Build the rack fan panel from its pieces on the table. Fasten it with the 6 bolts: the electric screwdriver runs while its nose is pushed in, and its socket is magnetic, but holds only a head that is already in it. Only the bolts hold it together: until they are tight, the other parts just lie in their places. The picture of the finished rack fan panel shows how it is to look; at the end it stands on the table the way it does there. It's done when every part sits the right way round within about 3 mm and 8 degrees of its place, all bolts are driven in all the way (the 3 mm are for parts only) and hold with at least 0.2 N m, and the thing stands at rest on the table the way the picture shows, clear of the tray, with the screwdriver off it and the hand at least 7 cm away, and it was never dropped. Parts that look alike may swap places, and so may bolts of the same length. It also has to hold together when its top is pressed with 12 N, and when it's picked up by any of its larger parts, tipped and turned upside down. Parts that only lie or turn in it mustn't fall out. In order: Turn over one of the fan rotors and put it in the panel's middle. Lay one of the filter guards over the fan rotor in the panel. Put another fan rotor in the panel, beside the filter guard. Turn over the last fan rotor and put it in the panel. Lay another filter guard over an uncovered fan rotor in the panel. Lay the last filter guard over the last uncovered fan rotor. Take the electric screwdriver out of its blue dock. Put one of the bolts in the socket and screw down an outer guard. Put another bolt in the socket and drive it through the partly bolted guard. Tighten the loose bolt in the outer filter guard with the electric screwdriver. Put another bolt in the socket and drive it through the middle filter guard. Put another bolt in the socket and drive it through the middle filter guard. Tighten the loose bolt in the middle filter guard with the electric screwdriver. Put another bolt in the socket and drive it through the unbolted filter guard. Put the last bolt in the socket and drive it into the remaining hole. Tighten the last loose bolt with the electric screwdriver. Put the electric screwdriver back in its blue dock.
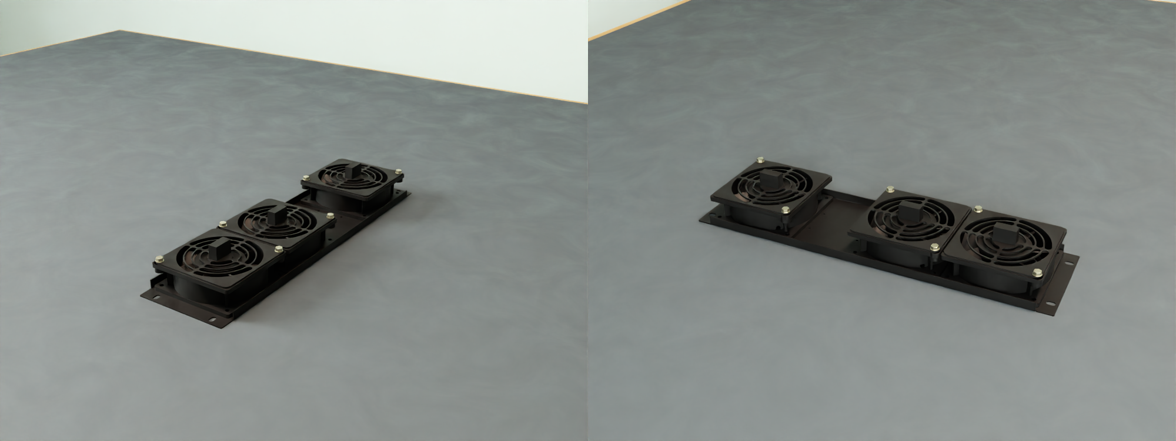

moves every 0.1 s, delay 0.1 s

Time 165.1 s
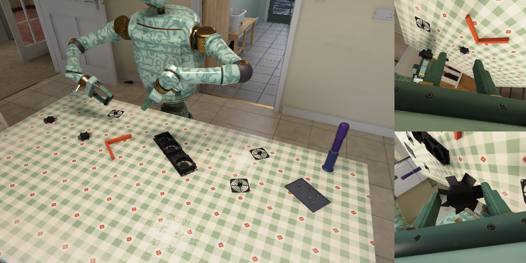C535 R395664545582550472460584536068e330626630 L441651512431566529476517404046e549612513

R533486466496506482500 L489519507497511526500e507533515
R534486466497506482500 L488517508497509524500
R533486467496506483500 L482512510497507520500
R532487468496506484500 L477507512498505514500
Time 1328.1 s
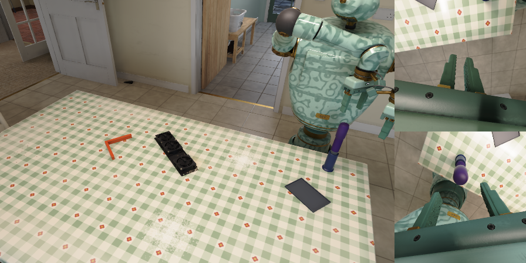C535 R645624466500600499405500468066e581554495 L658631430500600501572500569015e731578434

hold
hold
hold
hold
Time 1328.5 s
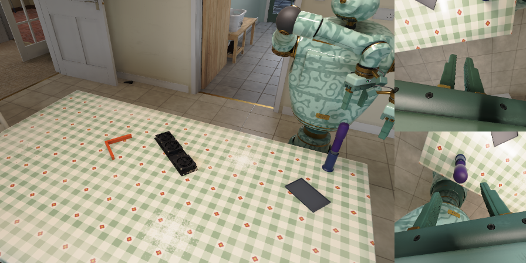C535 R645623466500600499405500468066e581553495 L658631430500600501572499569015e731578434

hold
hold
hold
hold
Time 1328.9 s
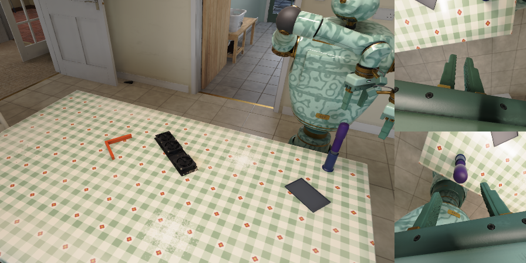C535 R645624466500600499405500468066e581553495 L658631430500600501572500569015e731578434

hold
hold
hold
hold
